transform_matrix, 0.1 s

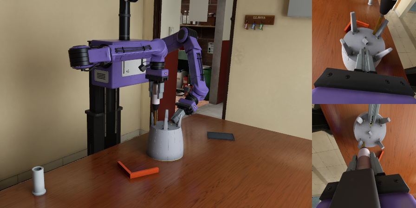R 431 -186 288, 0 -1 -100, 100 2 0, 36. L 477 -93 160, -14 -81 -57, -98 17 0, 2. Base. Camera 1288 -1297 619, -59 77 -26, 79 62 4
right matrix: -0.024 1.000 0.005 0.431 1.000 0.024 -0.007 -0.186 -0.007 0.004 -1.000 0.288; gripper: 0.036
left matrix: -0.100 -0.985 -0.141 0.477 -0.559 0.173 -0.811 -0.093 0.823 -0.002 -0.568 0.160; gripper: 0.002
base: 0.000 0.000 0.000

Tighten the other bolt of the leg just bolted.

right matrix: -0.022 1.000 0.001 0.431 1.000 0.022 -0.003 -0.186 -0.003 0.001 -1.000 0.284; gripper: 0.025
left matrix: -0.098 -0.985 -0.143 0.477 -0.564 0.174 -0.807 -0.093 0.820 0.001 -0.573 0.157; gripper: 0.006
